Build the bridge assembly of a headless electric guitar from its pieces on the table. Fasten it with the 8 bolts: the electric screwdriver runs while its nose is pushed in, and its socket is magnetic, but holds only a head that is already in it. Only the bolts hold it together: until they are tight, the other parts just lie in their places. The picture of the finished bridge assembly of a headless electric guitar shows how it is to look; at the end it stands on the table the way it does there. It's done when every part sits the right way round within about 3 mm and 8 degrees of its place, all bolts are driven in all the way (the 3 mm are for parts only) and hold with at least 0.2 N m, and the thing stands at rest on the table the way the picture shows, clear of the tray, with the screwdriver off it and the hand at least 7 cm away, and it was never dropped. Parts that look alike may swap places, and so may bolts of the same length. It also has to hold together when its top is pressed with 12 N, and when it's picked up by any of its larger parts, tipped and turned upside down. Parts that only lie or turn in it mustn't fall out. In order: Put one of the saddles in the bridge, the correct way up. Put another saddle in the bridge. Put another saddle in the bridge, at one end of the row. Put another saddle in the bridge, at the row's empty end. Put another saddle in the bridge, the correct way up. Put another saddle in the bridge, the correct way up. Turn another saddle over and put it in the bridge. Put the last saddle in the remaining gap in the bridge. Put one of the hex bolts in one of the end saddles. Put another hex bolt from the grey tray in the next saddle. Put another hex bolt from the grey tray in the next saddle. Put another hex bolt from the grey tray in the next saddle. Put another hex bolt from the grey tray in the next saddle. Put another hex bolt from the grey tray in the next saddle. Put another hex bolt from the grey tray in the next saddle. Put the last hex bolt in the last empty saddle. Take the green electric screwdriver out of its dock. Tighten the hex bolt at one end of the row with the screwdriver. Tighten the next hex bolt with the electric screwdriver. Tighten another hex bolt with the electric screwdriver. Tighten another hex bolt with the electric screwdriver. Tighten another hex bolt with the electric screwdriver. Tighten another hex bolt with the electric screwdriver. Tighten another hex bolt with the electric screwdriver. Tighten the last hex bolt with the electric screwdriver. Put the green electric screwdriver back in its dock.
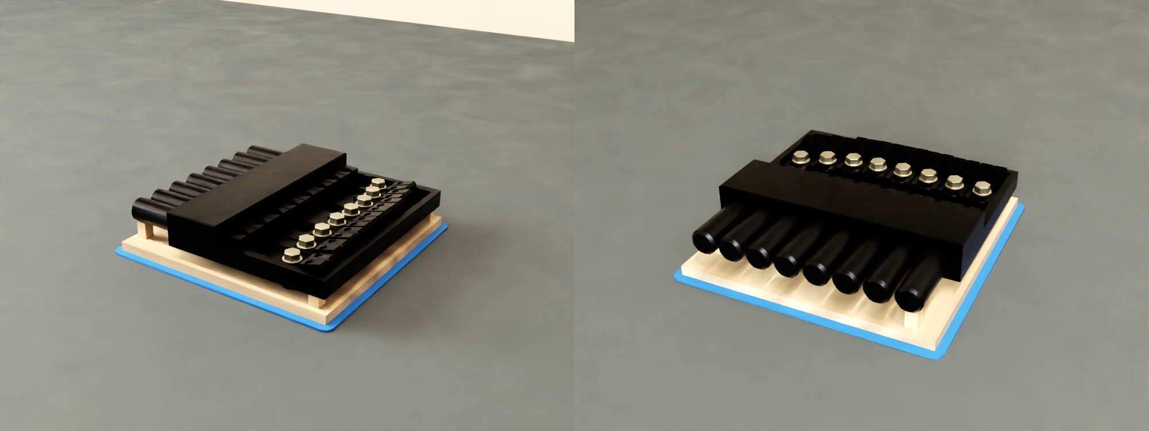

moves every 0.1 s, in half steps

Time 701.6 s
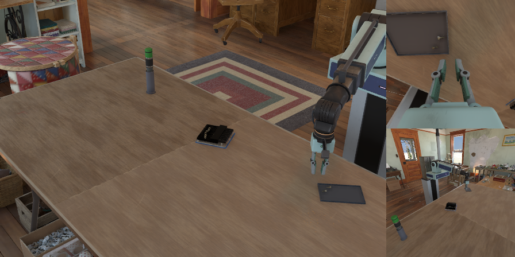C531 R608751592499600500400499509021e619687615

R565542439502494498500
R541542462
R521536480
R508522494
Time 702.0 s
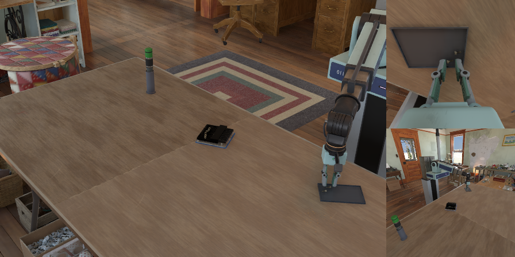C531 R614757586500600501400500508021e625693607

R502510498
hold
hold
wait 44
R500504500
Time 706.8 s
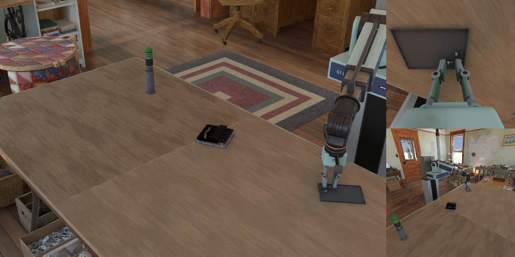C531 R615758586500600501400500507021e625694607

R500508500498500500500
R500514500
R500514500
R500512500
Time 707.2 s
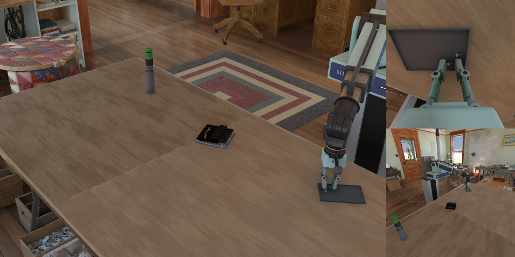C531 R615760586500600500400500507021e625696607

R500508500
R500506500
hold
hold
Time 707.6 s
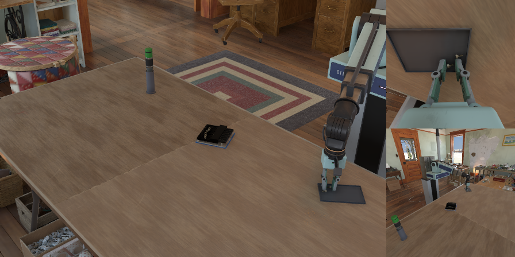C531 R615761586500600500400500507021e625697607

R500500500500500500492
hold
R500500500500500500492
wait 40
R500496500
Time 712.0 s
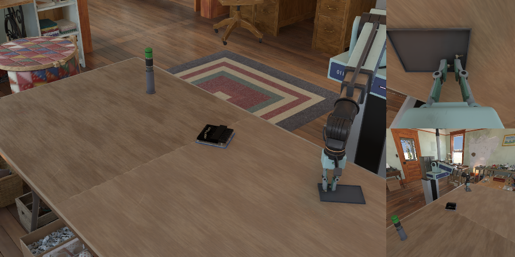C531 R615761586500600500400500507016e625696607

R498482500
R492466506500502500500
R474452523500508500500
R451446544500516500500
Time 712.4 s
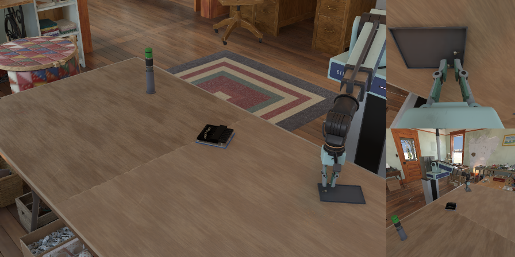C531 R613756587500600500400500509016e624693609

R428454566500524500500
R412464578500530500500
R404480587500532500500
R400490588502534500500
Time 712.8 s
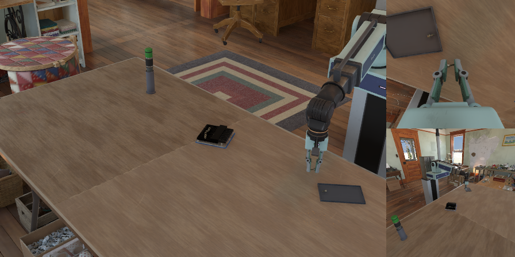C531 R600750599501600499403501524016e613687619

R399500590502534502500
R401508590502534502500
R404518589502534502500
R409526584502532500500
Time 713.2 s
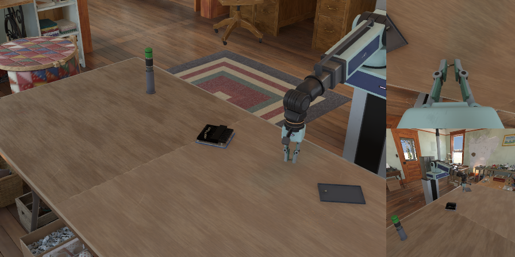C531 R583750614500600499410501543016e600688632

R422538572502526500500
R438544556502520500500
R461544536500514502500
R477538519
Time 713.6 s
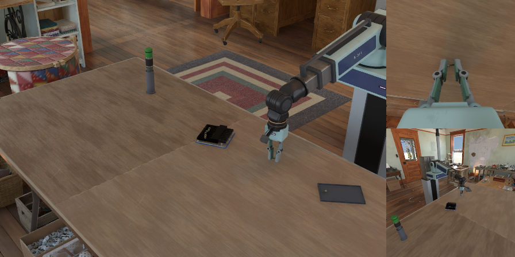C531 R571757625500600500417501555016e590693640

R492532508
R497524503
R498514500
R500506500502500500514
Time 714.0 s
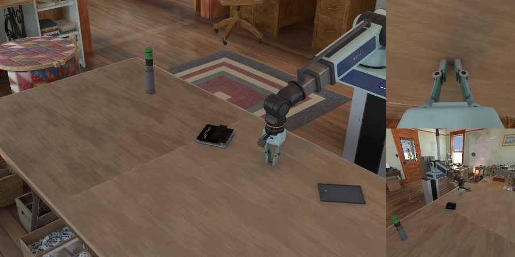C531 R570762626500600499417500556016e589697641

R500502500500500498509
hold
R500500500500500500500
hold
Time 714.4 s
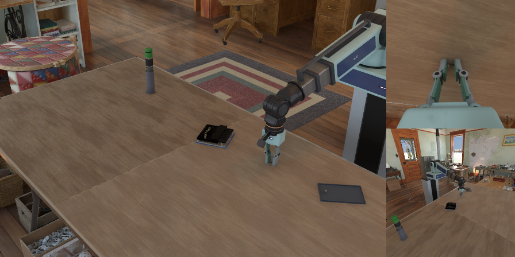C531 R570762626500600499417501556016e589697641

hold
hold
hold
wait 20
R500500500500498500500
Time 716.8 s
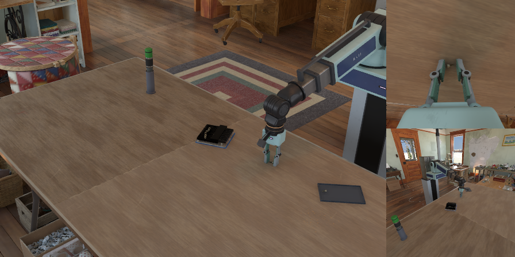C531 R570762626500600500417500556025e589697640

R500500500500488500500
R500500498500474500500
R501498496500452500500
R501496496500434500500
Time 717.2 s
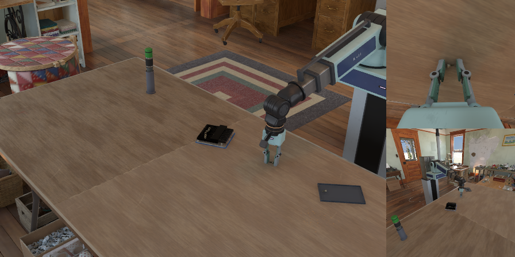C531 R570762626500600500411500545025e589697640

R501496496500420500500
R503496497500414500500
R505498495500412500500
R505500495500410500500
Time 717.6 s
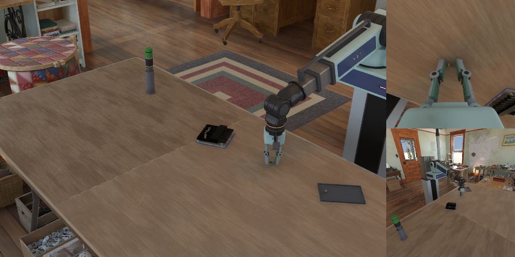C531 R571761625500600500400500504025e590696640

R507500497500410500500
R507502497500410500500
R508502500500410500500
R508502500500414500500
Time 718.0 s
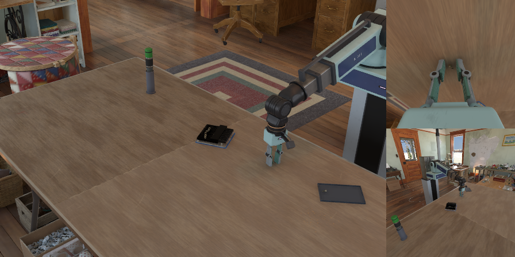C531 R572761625500600500415500447025e591697639

R508502502502424500500
R508504502502436500500
R505504503500454500500
R503502503500468500500
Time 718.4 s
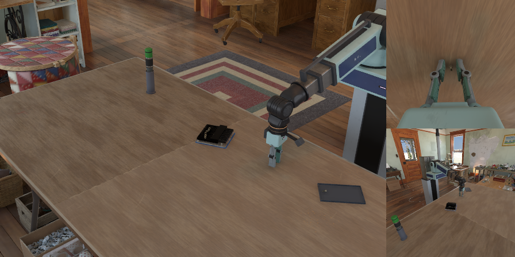C531 R573762625500600501442500418025e592697639

hold
R502500500500492500482
hold
hold
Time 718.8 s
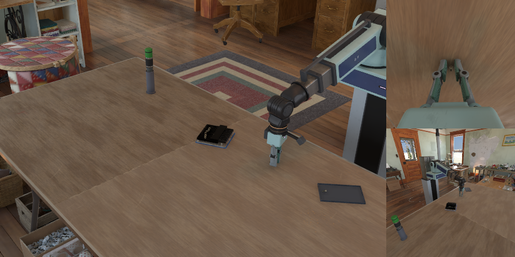C531 R573762625500600500449500414018e592697640

hold
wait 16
R498498500
R498484500
R495468503498502500500
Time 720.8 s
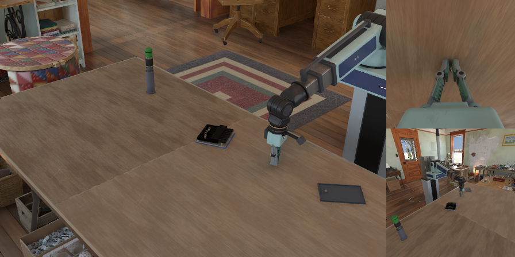C531 R573761625500600500449500414008e592696640

R482450516488510497500
R463440535475520492500
R442442558462532487500
R427450576452540485500
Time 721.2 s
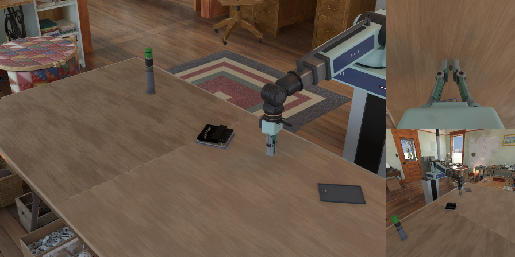C531 R568752630503599489440493420008e587689649

R417462584446546484500
R414470587442548483500
R412476591440550482500
R411482593440550482500
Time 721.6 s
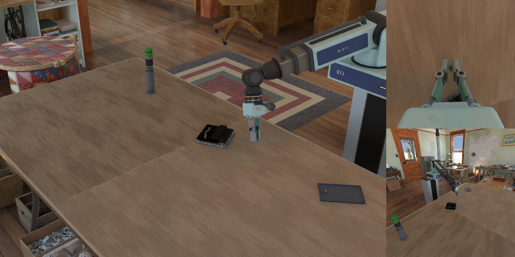C531 R556747643506591460422479441008e574689676

R413488593440550482500
R411492593440550482500
R411496594440550482500
R408500596440552482500
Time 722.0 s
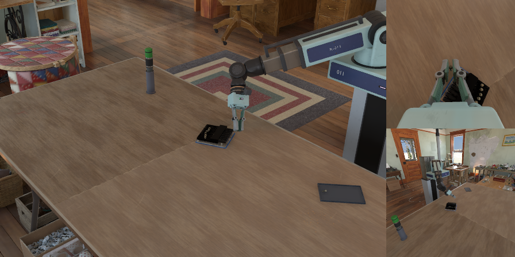C531 R539745661496568427405474480008e565698703

R408504596439552480500
R411510594439552480500
R416516590442548483500
R426522582448544484500
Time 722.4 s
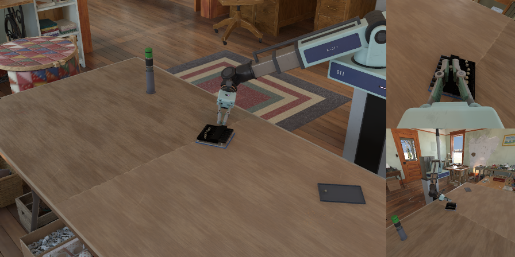C531 R526746675480544412402483513008e559713723

R440528564460534489500
R459532546471526491500
R478532526485514494500
R491528512
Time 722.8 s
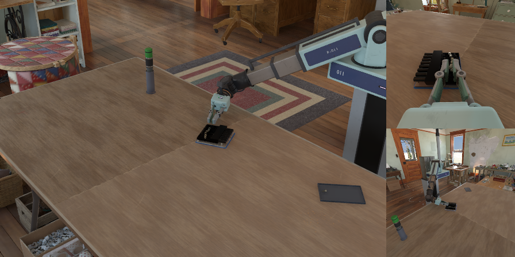C531 R516751686465524410407496536008e557726732

R498518502498502500500
hold
hold
R500500500
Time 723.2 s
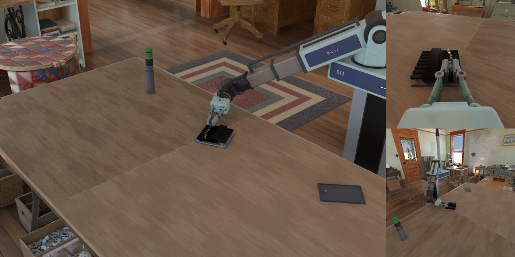C531 R515753686464523410407496536008e557728732

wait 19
R500502500
R500504500498500498500
R500506500
R500506500
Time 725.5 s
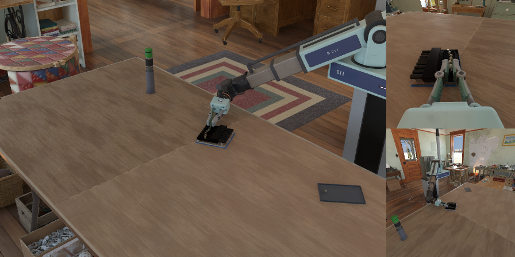C531 R515754686464523410407497536008e557729732

hold
R500504500
hold
R500504500
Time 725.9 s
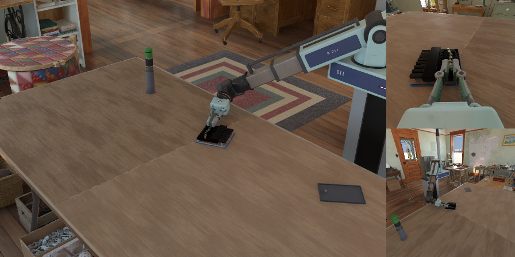C531 R515755686464523410407498536008e557729733

hold
hold
R500502500
hold
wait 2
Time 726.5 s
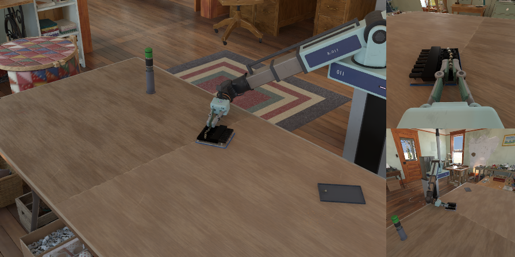C531 R515755686464523410407498536008e557730733

hold
hold
hold
hold
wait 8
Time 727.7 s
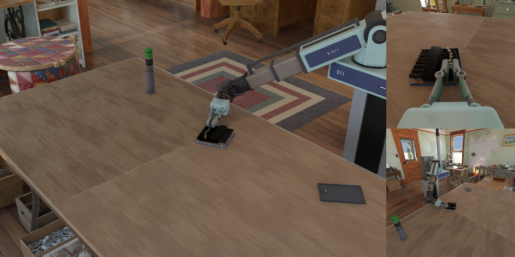C531 R515755686464523410407498536008e557730733

hold
hold
R500500500500500500505
hold
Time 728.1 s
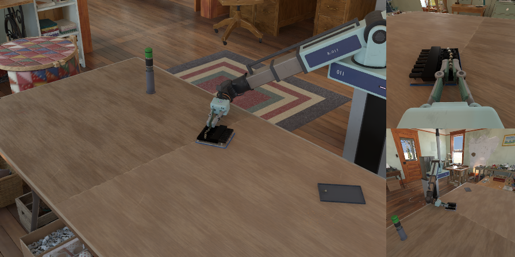C531 R515755686464523410407498536008e557730733

hold
hold
hold
hold
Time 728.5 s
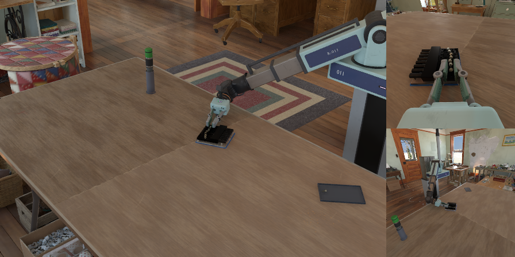C531 R515755686464523410407498536014e557730733

hold
hold
hold
hold
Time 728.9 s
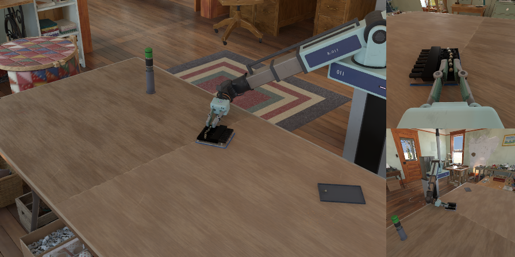C531 R515755686464523410407498536014e557730733

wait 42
R500494500
R502480498
R513468487505494503500
R535462463514482509500
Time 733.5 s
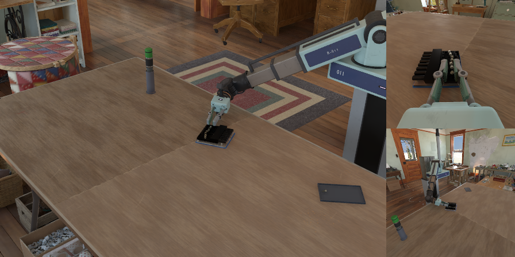C531 R517752685465524409406496535014e557727732

R560466436523470516500
R579472415530462521500
R589480406533456524504
R592484402535454525500
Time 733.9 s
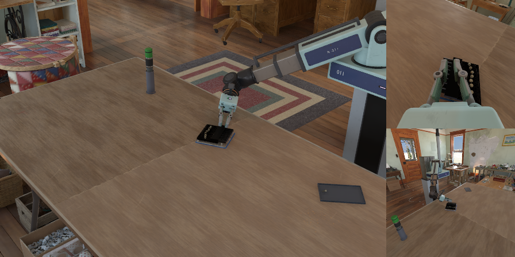C531 R529747671482537409403480511014e561717722

R594488403535454525500
R594490403535454525500
R593492400535454525500
R593496400535454525497
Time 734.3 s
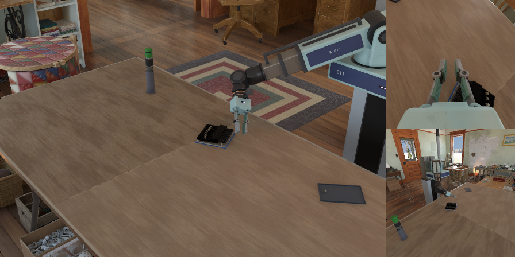C531 R545745654499555416408467479018e568706704

R593496400535454525500
R595498401533454524500
R593498400533454524500
R593500400533454524500
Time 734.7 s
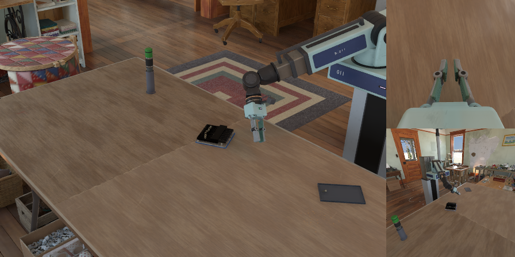C531 R559745639510569429420463452015e576697684

R592500402533454524500
R590502402533456524500
R592504402533456524500
R592506402533456524500
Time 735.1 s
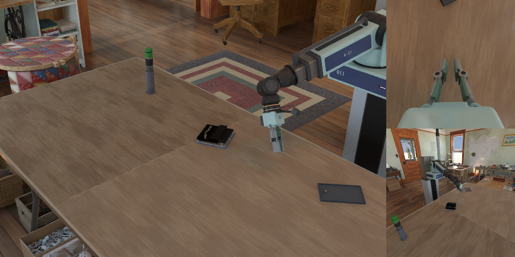C531 R577746619516586451445466423015e587691662

R594508403533456524500
R594510403533456524500
R592512402532458524500
R590514402532458522500
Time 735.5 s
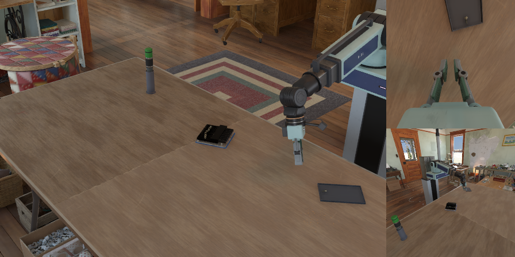C531 R593747603512596473471477407015e601687638

R588518403532458522500
R587524407532458522500
R581530414530462521500
R570538428525468518500
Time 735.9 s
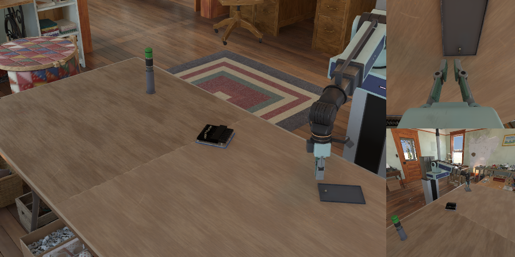C531 R607752587504600494497494400015e616688614

R552540444518476512500
R532540466511484507500
R516532485
hold
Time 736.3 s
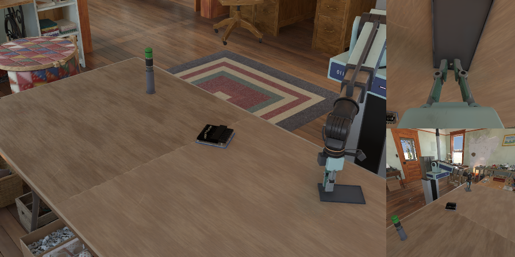C531 R612758581499600501506501400015e623694603

hold
hold
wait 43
R500502500
R502506500500508500500
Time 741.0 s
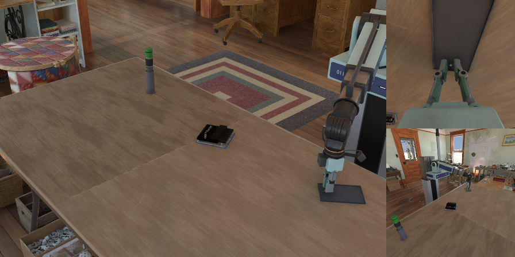C531 R612758581500600500506500400015e623695603

R502510498500516498500
R502512498500516498500
R500512500
R500510500
